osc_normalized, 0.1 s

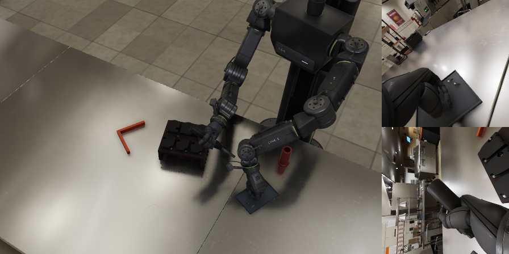R 706 40 228, 67 67 31, 67 -39 -63, 0, tips 30 55 86, 17 30 59, 5 29 59, -8 25 56, -18 25 53. L 641 228 14, 9 -2 -100, -20 -98 0, 0, tips 15 -33 90, 16 -44 91, 6 -37 57, -8 -35 51, -18 -34 46. Base. Camera 1339 598 1326, -45 -46 -76, -71 71 0

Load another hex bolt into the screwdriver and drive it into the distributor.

[0.000, 0.000, 0.000, 0.000, 0.000, 0.000, 1.00, 0.000, 0.000, 0.000, 0.000, 0.000, 0.000, 0.000, 0.000, 0.000, 0.000, 0.000, 0.000, 0.000, 0.000, 0.000, -0.098, 0.034, 0.007, 0.001, -0.004, 0.031, 1.00, 0.000, 0.000, 0.000, 0.000, 0.000, 0.000, 0.000, 0.000, 0.000, 0.000, 0.000, 0.000, 0.000, 0.000, 0.000, 0.000, 0.000, 0.000]
